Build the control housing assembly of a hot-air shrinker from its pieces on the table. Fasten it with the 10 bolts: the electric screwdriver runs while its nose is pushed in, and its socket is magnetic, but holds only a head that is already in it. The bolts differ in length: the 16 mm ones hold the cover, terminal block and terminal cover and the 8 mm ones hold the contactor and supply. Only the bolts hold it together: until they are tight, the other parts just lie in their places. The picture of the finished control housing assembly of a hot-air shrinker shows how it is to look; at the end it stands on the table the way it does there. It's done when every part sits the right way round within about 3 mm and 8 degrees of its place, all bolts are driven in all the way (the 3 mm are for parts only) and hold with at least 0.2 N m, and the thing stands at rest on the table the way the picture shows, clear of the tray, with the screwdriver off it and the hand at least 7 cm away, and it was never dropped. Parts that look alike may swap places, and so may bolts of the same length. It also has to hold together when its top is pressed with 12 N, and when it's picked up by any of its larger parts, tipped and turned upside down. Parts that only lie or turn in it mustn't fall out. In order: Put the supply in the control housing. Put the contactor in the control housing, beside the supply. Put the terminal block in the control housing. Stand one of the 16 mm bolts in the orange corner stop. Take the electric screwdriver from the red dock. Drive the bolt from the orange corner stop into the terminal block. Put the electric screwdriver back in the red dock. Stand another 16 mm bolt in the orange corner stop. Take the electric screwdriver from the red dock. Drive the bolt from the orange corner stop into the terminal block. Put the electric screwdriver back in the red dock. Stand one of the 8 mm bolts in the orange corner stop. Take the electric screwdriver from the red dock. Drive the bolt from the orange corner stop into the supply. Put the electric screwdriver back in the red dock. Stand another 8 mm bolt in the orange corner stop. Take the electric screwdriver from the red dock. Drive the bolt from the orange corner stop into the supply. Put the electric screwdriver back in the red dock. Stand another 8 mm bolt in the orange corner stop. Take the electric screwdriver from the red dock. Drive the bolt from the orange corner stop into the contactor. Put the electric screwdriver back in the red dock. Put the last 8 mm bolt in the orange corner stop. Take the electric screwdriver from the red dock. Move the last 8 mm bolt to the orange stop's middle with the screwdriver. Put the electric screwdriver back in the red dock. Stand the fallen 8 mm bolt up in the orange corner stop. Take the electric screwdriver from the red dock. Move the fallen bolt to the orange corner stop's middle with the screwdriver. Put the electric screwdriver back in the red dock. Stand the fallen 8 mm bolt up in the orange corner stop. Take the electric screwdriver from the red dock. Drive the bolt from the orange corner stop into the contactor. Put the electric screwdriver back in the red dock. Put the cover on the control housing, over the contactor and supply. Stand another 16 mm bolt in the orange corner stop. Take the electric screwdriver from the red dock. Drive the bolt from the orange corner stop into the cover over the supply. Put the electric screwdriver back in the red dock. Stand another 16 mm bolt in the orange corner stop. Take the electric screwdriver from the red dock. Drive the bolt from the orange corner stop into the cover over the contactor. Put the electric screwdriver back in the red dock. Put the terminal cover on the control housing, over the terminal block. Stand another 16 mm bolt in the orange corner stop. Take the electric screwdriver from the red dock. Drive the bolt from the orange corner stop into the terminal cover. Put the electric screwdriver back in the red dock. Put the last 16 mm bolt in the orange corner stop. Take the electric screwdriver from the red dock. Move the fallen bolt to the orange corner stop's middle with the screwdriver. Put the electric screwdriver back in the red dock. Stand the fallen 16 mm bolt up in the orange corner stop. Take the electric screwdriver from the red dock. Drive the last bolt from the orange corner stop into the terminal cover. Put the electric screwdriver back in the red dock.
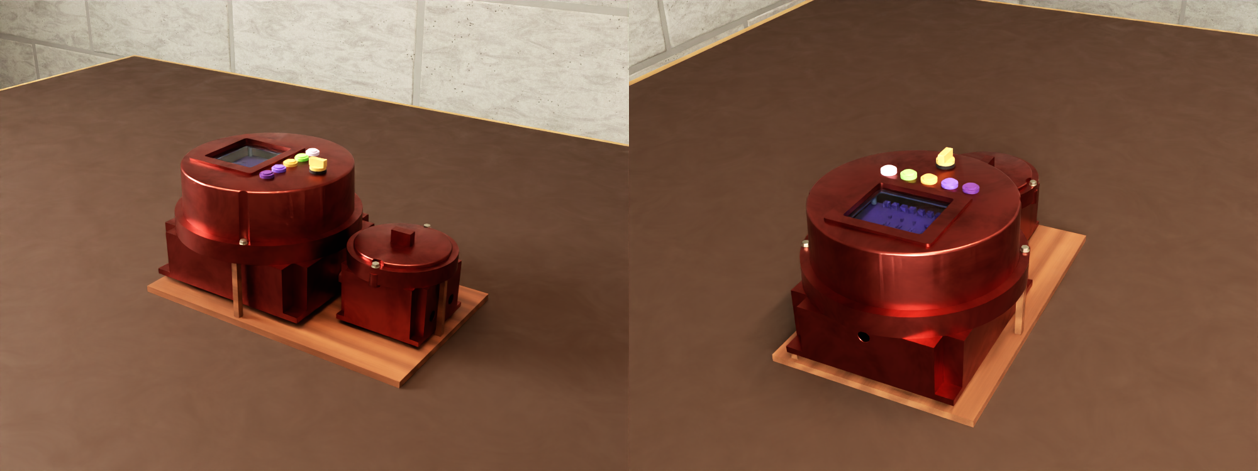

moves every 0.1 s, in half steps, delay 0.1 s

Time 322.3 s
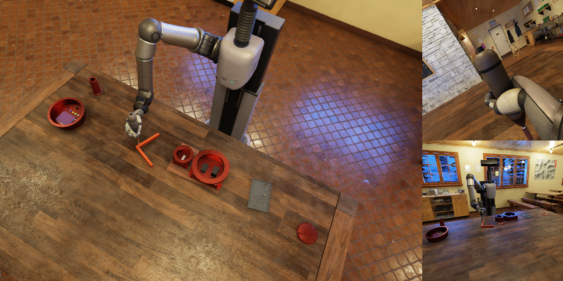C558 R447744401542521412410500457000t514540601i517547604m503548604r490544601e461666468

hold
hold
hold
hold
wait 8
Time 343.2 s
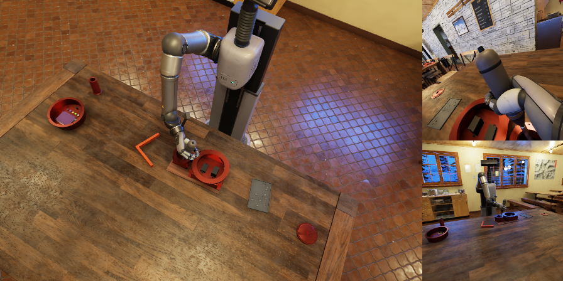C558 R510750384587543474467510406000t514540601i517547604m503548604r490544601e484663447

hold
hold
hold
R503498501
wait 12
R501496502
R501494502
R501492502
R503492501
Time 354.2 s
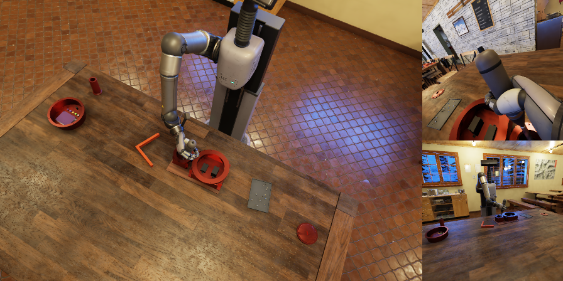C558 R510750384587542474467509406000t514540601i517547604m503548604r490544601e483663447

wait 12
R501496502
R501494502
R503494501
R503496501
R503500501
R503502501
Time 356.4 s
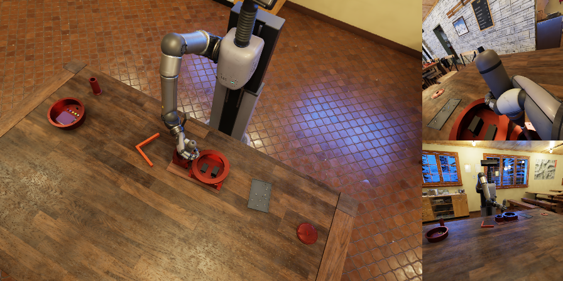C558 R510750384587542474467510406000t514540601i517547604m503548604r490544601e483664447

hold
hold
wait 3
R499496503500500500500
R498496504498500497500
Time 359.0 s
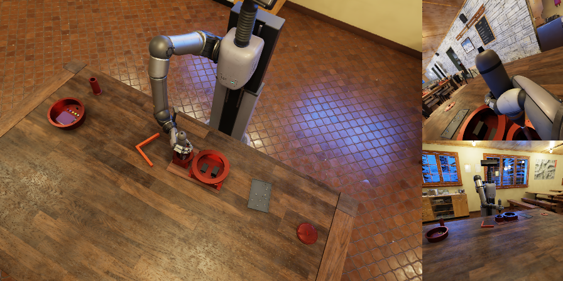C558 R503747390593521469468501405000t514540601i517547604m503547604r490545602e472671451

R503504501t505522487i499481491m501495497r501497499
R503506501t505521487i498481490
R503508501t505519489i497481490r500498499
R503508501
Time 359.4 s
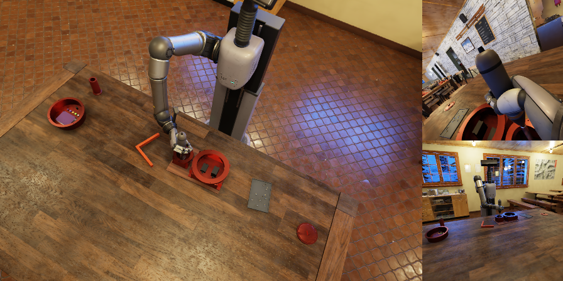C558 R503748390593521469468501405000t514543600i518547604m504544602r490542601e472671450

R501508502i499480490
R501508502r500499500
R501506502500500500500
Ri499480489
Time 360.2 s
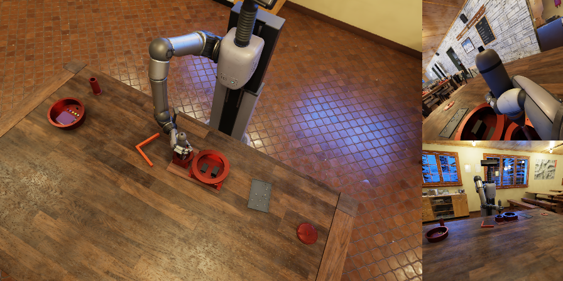C558 R503749390592522469468501405000t514543600i517547604m504544602r490542601e472673450

hold
Ri499479489
R501504502
hold
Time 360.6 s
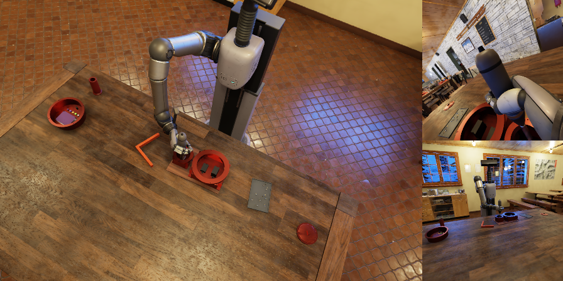C558 R504749390592522469468500405000t514543600i518546604m504544602r490542601e472673449

hold
R501506502t506518489
hold
hold
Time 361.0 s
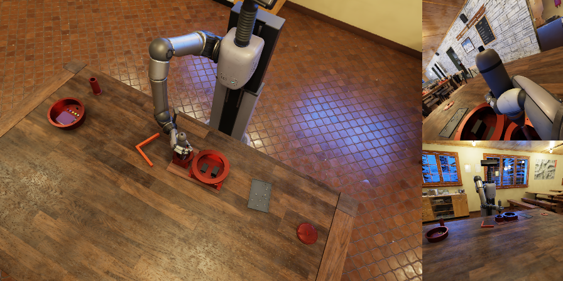C558 R503749390592522469468501405000t514543600i518546604m504544602r490542601e472673450

Rr500500501
hold
hold
Rr500501500
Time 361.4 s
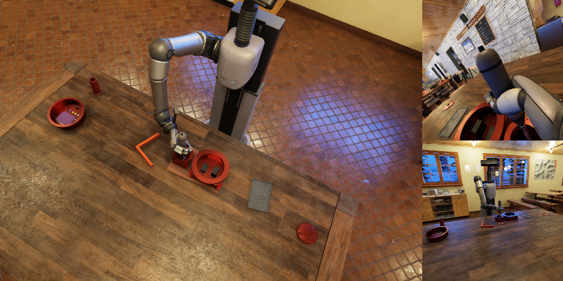C558 R503749390592522469468501405000t514543600i518547604m504544602r489543602e472673449

R503506501
hold
Rt506518490r500498499
Rr501497499
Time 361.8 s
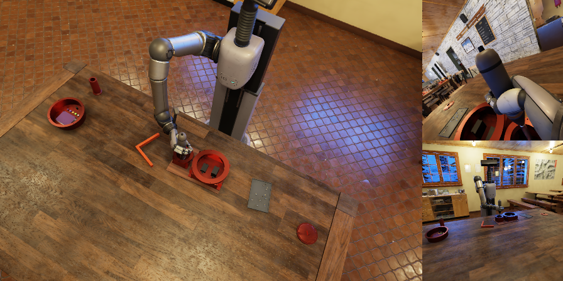C558 R504749390592522469468501405000t514543600i518547604m504544602r489544602e472673449

hold
R501506502i499478488
Rt506518489
hold
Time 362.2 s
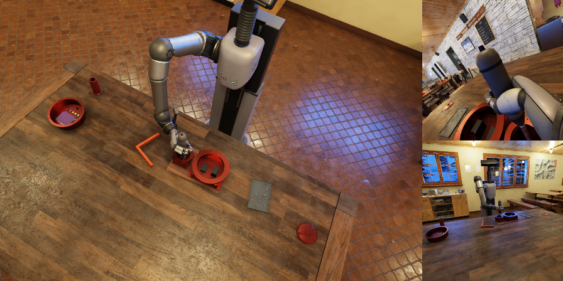C558 R504750390592522469468501405000t515543600i517547604m504544602r490542601e472673449

hold
hold
hold
hold
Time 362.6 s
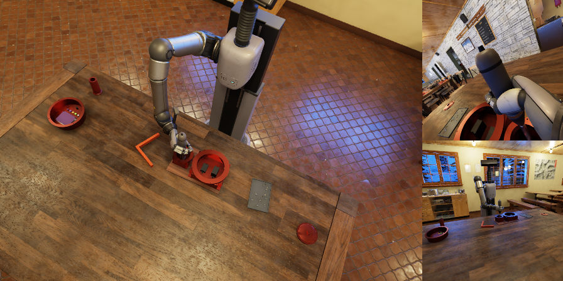C558 R503750390592522469468500405000t514543600i517547604m504544602r490542601e471673449

R501506502
Rt506518490
hold
R503506501r499500500
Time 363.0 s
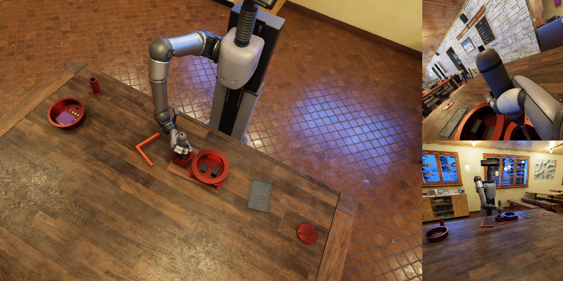C558 R503750390592522469468500405000t514543600i517547604m504544602r490542601e471673449

hold
hold
R501506502
hold
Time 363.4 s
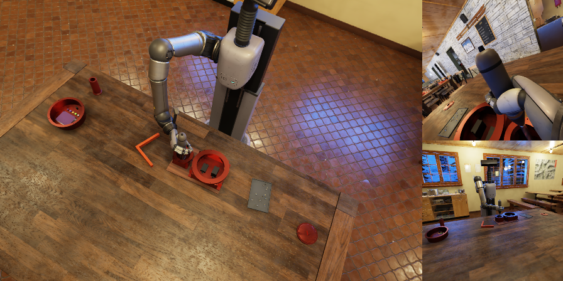C558 R504750390592522469468500405000t514543600i517547604m504543602r489543602e471673449

R501508502
hold
hold
hold
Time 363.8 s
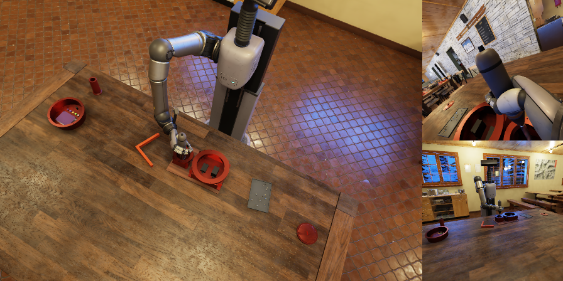C558 R504750390592522469468500405000t514543600i517547604m504543602r489543602e471673449

Rt506518490
hold
hold
hold
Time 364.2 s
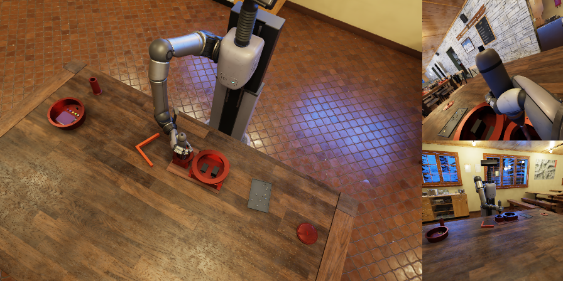C558 R504750390592522469468500405000t514543600i517547604m504543602r489543602e471673449

Ri499477487
Rr501500500
hold
hold
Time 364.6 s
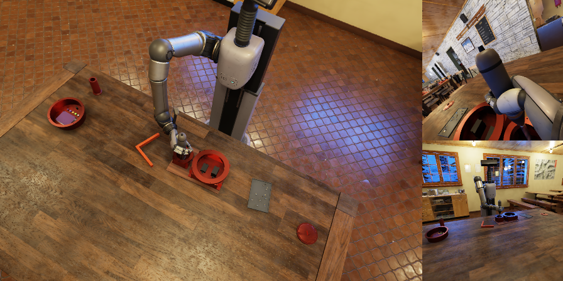C558 R504750390592522469468500405000t514543600i518546604m504543602r490543602e471673449

Rr500498500
R500506500t506517490
hold
Rr500501500
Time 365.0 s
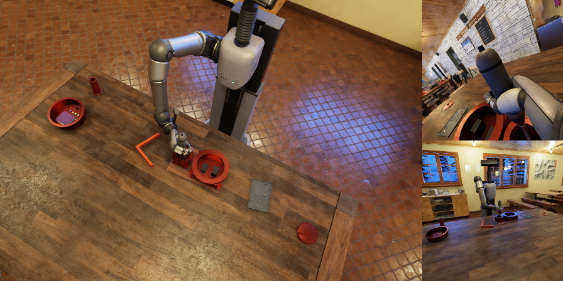C558 R503750390592522469468501405000t514543600i518546604m504543602r490543602e471674449

R503506501
hold
Rr500497499
R501506502
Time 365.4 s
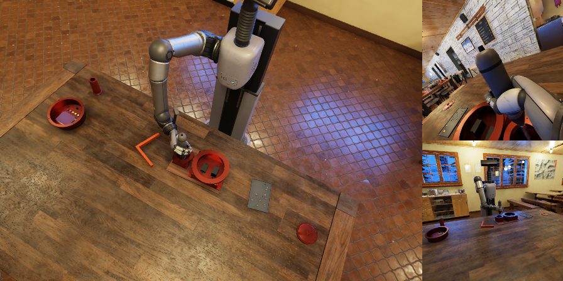C558 R504750390592522469468501405000t514543600i518546604m504543602r490544602e471674449

hold
Rr500501500
Rt506517491
hold
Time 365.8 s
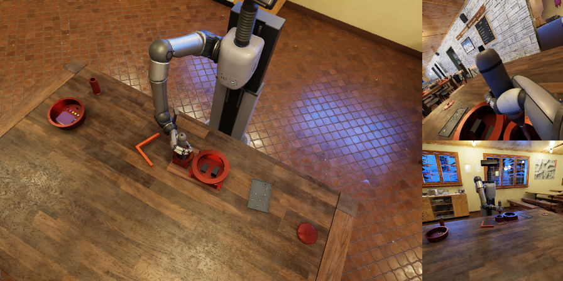C558 R503751390592522469468501405000t514543600i518546604m504543602r489543602e471674449

Rr500498499
Rm500498500
hold
hold
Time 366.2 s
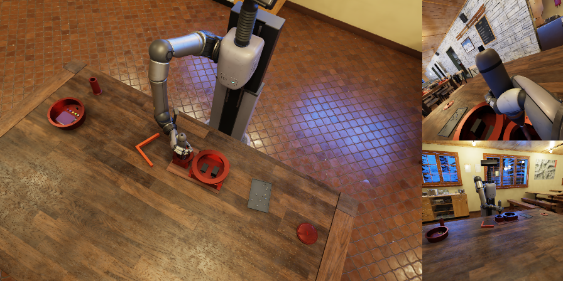C558 R503751390592522469468501405000t514542600i518546604m504543602r489543601e471674449

R501506502r500499500
Rt507518490
hold
hold
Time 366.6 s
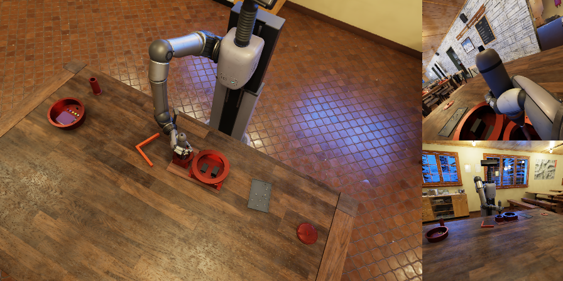C558 R503751390592522469468501405000t515542600i518546604m504543602r489543602e471674449

hold
hold
Re480512513
hold
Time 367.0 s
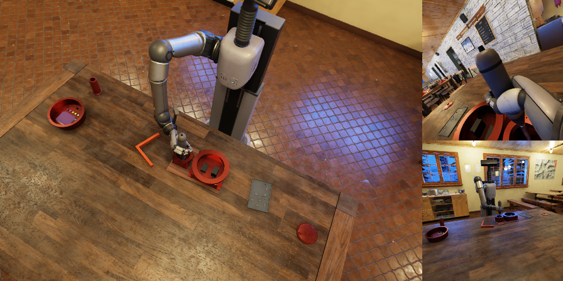C558 R503751390592522469468501405000t515542600i518546604m504543602r489543602e471674449

R500504500
hold
R503506501t506517490
hold
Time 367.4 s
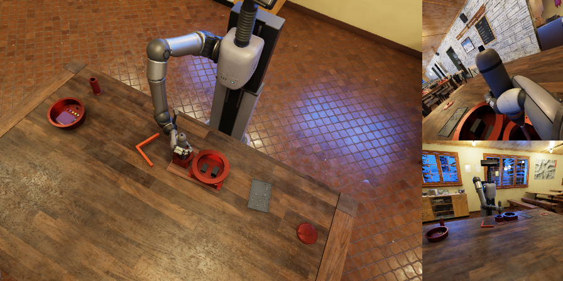C558 R503751390592522469468501405000t515542600i518546604m504543602r489543602e469675451

hold
Rt506517491
hold
R500504500i498476486
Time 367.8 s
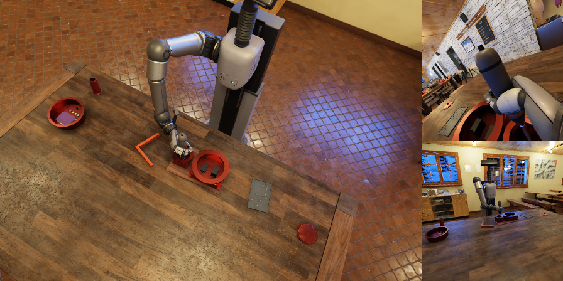C558 R504751390593522469468501405000t514543600i518546604m504543602r489543602e469675451

hold
R501506502
hold
Ri498477487
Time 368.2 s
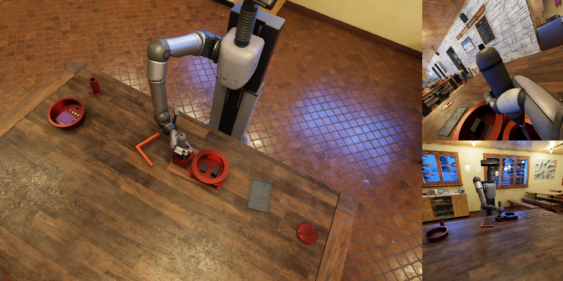C558 R504751390592522469468501405000t514542600i518546604m504543602r489543602e469675451

hold
hold
hold
hold
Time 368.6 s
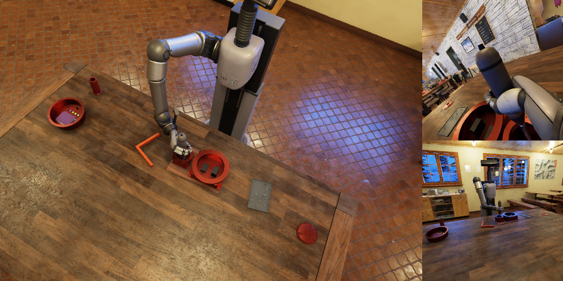C558 R504751390592522469468501405000t514542600i518546604m504543602r489543602e469675451

hold
hold
hold
hold
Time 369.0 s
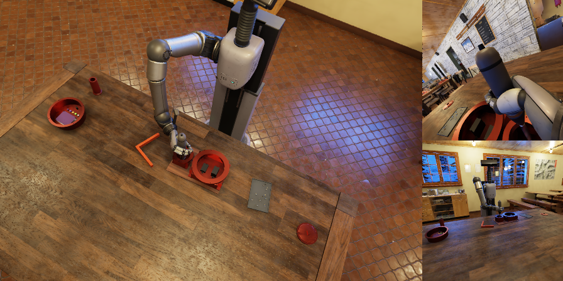C558 R504751390592522469468501405000t514542600i518546604m504543602r489543602e469675451

hold
hold
hold
hold
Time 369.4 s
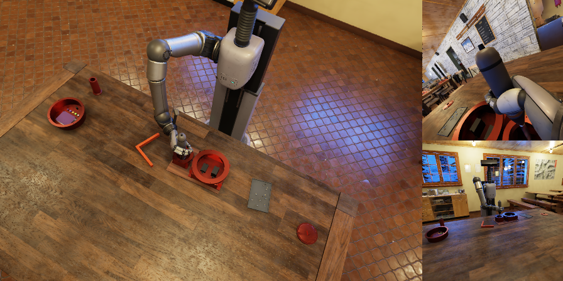C558 R504751390592522469468501405000t514542600i518546604m504543602r489543602e469675451

hold
hold
hold
Rt507517491
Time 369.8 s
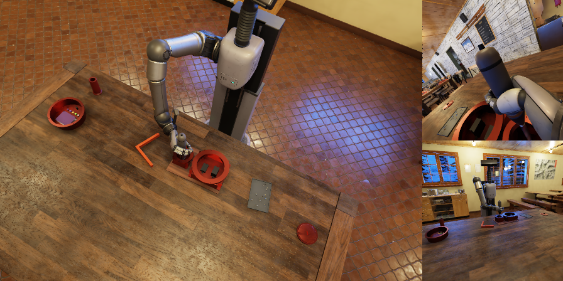C558 R504751390592522469468501405000t514542600i518546604m504543602r489543602e469675451

hold
Rr501499500
hold
hold
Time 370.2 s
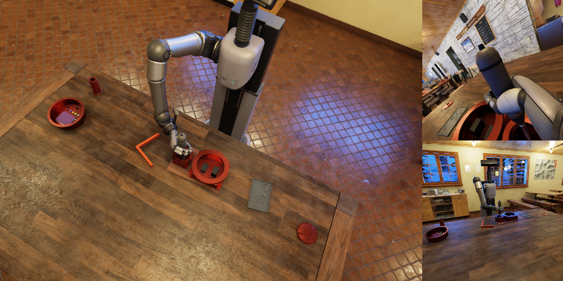C558 R504751390592522469468501405000t515542600i518546604m504543602r490543602e469675451

Rr500499500
hold
hold
hold
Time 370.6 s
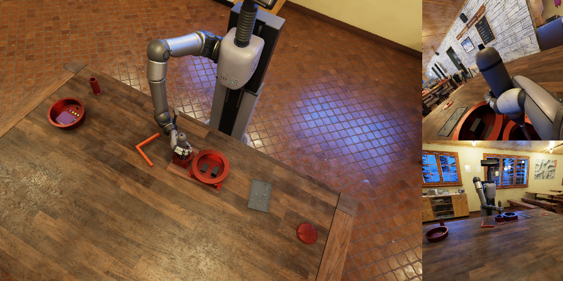C558 R504751390592522469468501405000t515542600i518546604m504542602r490544602e469675451

hold
hold
hold
hold
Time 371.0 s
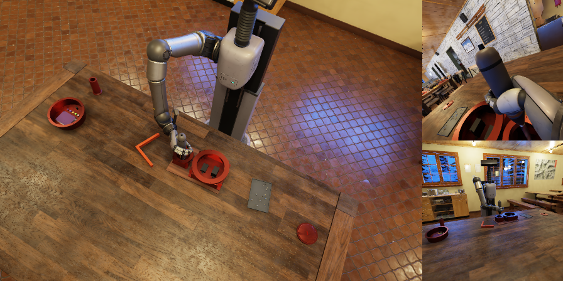C558 R504751390592522469468501405000t515542600i518546604m504542602r490544602e469675451

hold
hold
hold
hold
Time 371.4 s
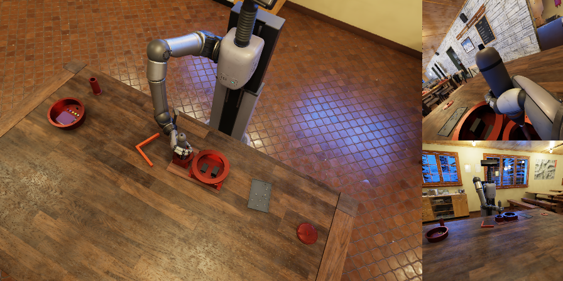C558 R504751390592522469468501405000t515542600i518546604m504542602r490544602e469675451

hold
hold
hold
hold
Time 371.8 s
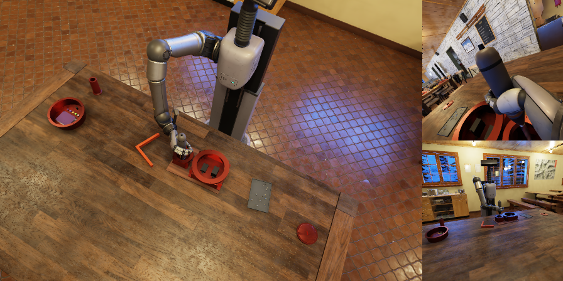C558 R504751390592522469468501405000t515542600i518546604m504542602r490544602e469675451

hold
hold
hold
hold
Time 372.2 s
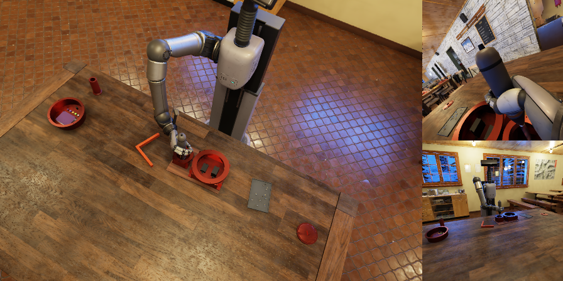C558 R504751390592522469468501405000t515542600i518546604m504542602r490544602e469675451

hold
hold
hold
hold
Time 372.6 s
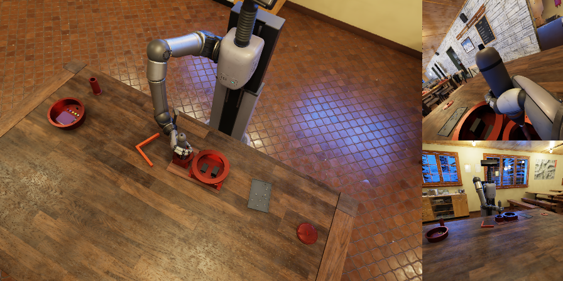C558 R504751390592522469468500405000t515542600i518546604m504542602r490544602e469675451

Rt507516491
hold
hold
hold
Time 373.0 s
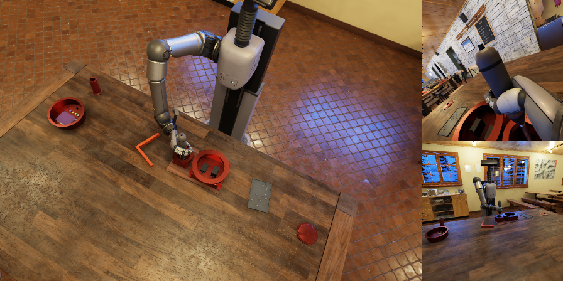C558 R504751390592522469468500405000t515542600i518546604m504542602r490544602e469675451

Rt506516492
R500500500
R500494500
R500488500
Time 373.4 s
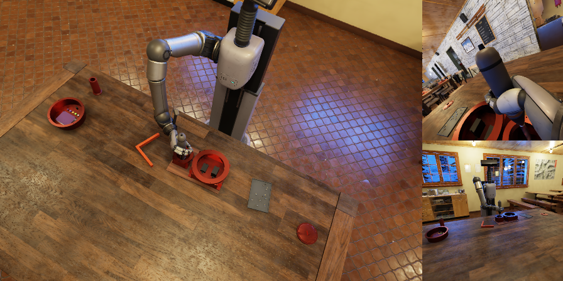C558 R503751390592522469468501405000t515542601i518546604m504542602r490543602e469675451

R500486500
R502478499t507517491
R502470499
R503460501
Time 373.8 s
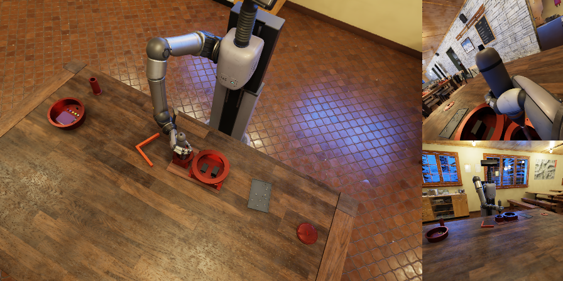C558 R503749390593521469468501405000t514542601i518546604m504542602r490543602e469673451

R503448501
R503444501
R503448501
R503462501
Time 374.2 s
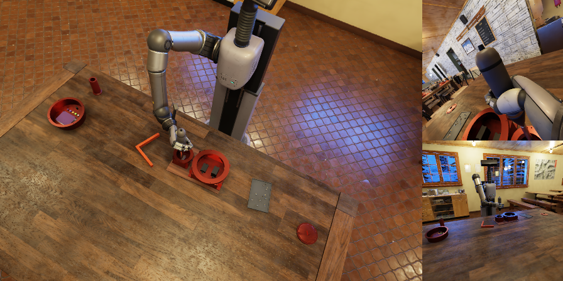C558 R503740390593521469468501405000t514542601i518546604m504542602r490543602e470667455

hold
hold
hold
hold
hold
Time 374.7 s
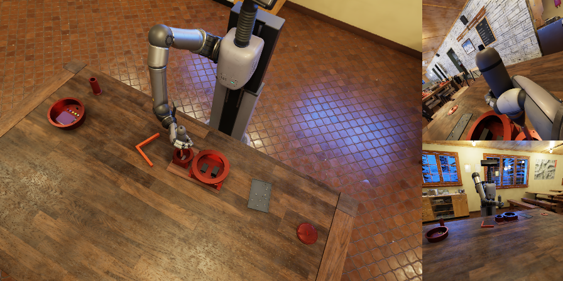C558 R503737390593521469468501405000t514542601i518546604m504542602r490543602e471663457

hold
hold
hold
hold
hold
hold
hold
Rt508516492
hold
hold
hold
hold
Rt507517491
hold
hold
hold
hold
hold
hold
hold
hold
hold
Rt507516492
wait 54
Rt507515493i498478488
R493494507501504502500t505511495i499482491m500501500
R481490514501508502500t504509497i499484493m500502501r500500501
R461486524499516503500t504508497i499486494
R444486535499522503500t503507498i501487495m499502501r500501500
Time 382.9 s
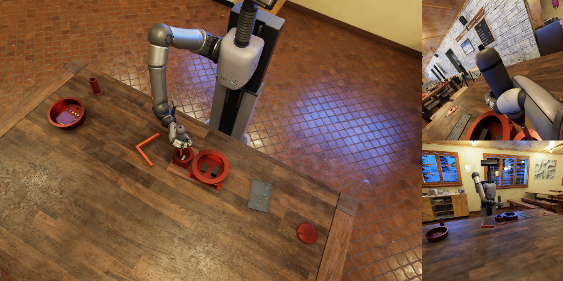C558 R502737390592521467466501406000t514540601i516547604m504543602r490544603e471663458

R421482544498528501500i502488495r500501500
R406482554500532500500t503506498
R399482558500536500500i499489495m500501500r500499499
R399484561501538502500i499490496
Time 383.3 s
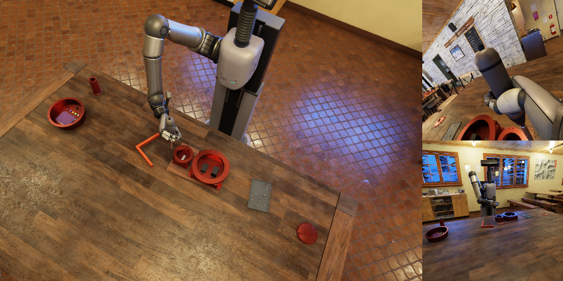C558 R488734397585521452451501413000t514539602i518546604m503545603r489545603e467659467

R400488562501540502500m500501500
R397490562501540502500
R397496562501540502500t503506498
R399500561501540502500
